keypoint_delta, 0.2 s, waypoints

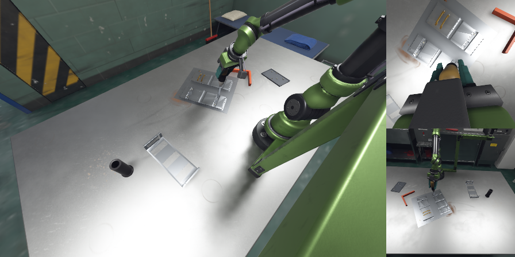R 137 377 534, -16 91 38, 91 -2 41, 37. Camera 531, 0 85 52, 100 0 0

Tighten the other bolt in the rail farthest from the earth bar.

R500504500508499503490499496
